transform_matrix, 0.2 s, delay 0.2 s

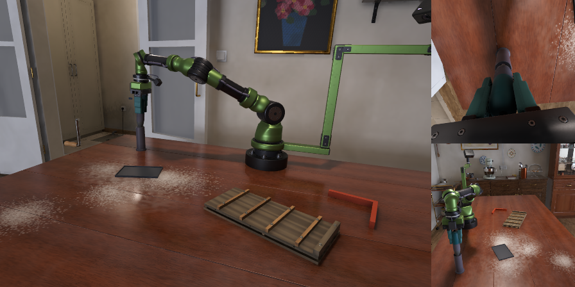R 42 -558 185, 0 -7 -100, 100 8 -1, 34. Camera 1030 119 371, -91 -30 -27, -32 95 3
matrix: -0.080 0.997 -0.001 0.042 0.994 0.080 -0.071 -0.558 -0.071 -0.006 -0.997 0.185; gripper: 0.034

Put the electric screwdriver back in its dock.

matrix: -0.079 0.997 0.000 0.042 0.994 0.079 -0.078 -0.559 -0.077 -0.006 -0.997 0.181; gripper: 0.031
